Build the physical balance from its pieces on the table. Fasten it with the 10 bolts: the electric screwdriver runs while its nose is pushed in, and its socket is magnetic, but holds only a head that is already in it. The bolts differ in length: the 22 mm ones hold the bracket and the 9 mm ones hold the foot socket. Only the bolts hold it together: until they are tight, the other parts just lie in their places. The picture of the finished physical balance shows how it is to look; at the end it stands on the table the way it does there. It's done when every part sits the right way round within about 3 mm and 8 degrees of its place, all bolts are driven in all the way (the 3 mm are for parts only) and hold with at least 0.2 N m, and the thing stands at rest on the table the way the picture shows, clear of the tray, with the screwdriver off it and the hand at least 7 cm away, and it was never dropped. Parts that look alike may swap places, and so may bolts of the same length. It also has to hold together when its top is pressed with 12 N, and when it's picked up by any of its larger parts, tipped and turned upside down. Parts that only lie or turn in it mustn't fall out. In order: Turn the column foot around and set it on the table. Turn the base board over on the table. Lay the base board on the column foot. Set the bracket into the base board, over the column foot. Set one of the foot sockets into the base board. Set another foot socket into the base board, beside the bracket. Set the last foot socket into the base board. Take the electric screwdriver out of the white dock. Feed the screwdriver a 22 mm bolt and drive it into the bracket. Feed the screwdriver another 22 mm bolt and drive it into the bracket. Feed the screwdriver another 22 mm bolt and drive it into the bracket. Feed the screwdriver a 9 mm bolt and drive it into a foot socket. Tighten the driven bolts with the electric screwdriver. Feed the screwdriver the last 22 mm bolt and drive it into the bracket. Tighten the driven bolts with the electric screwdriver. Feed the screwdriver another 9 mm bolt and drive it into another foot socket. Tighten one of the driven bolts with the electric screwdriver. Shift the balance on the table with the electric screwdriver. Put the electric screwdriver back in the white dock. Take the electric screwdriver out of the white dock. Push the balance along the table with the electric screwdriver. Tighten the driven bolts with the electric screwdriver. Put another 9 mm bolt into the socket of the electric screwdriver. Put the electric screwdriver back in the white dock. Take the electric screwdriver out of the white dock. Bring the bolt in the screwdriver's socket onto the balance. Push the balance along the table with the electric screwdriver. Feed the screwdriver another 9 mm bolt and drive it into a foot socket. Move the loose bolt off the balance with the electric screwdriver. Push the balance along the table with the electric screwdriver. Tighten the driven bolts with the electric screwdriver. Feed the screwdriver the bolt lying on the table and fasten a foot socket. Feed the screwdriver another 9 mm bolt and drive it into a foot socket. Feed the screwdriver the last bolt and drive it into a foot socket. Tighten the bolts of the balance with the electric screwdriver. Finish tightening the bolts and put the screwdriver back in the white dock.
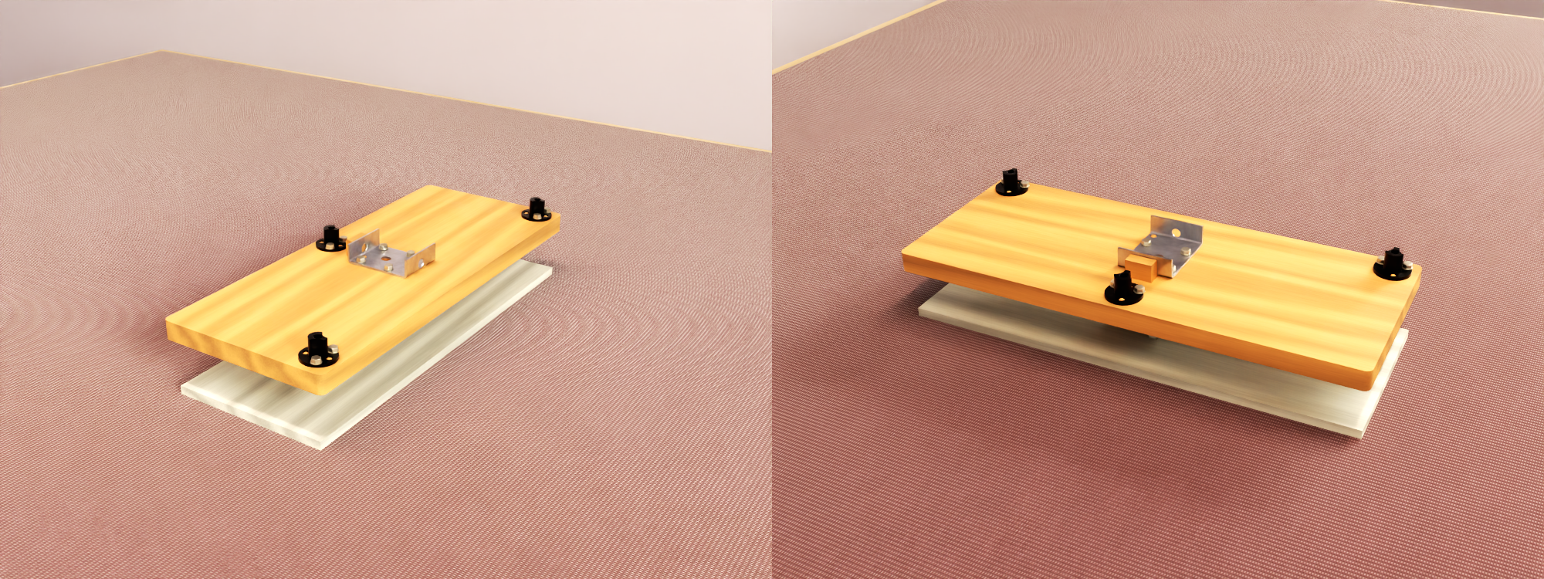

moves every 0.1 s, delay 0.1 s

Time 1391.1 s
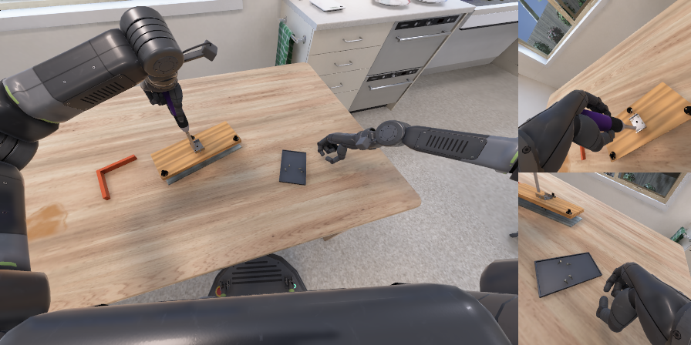C558 R562630347472595485447498585002t517535606i518559607m506543574r490540566l478539560e627551276 L444583351493599491556496418023t515473624i524435625m507436625r490457556l478458551e395550293 E497553

Lt503476492
hold
hold
hold
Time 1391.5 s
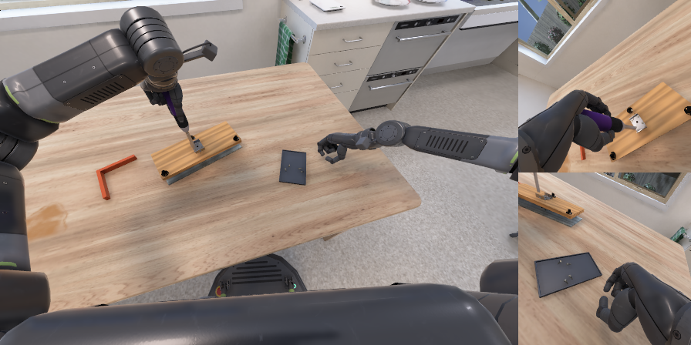C558 R562630347472595485447498585002t517535606i518559607m506543574r490540566l478539560e627551276 L444583351493599491556496418023t515473624i524435625m507436625r490457556l478458551e395550293 E497553

hold
hold
hold
hold
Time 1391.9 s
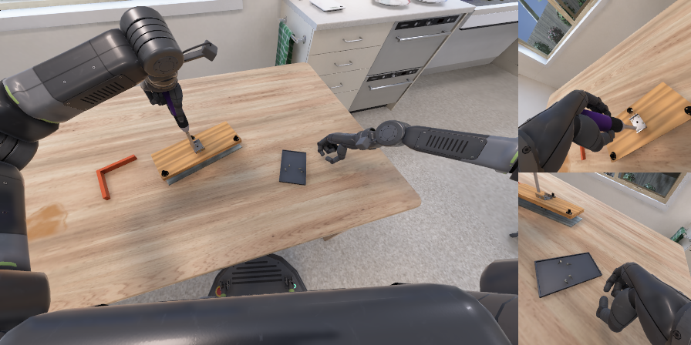C558 R562630347472595485447498585002t517535606i518559607m506543574r490540566l478539560e627551276 L444583351493599491556496418023t515473624i524435625m507436625r490457556l478458551e395550293 E497553

hold
hold
hold
hold
